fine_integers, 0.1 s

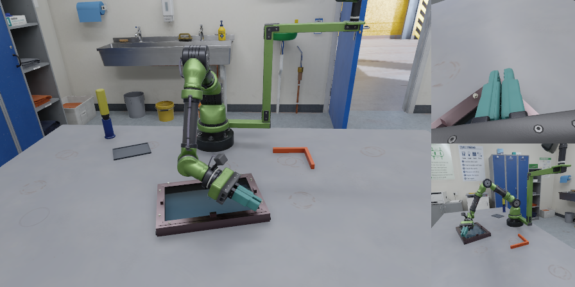R 475 183 59, 29 88 -37, 95 -31 0, 6. Camera 1145 189 581, -88 -14 -45, -14 99 -4
47459,18285,5925,-17517,-12678,-11863,600

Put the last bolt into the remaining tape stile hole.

47459,18284,5625,-17521,-12684,-11871,0
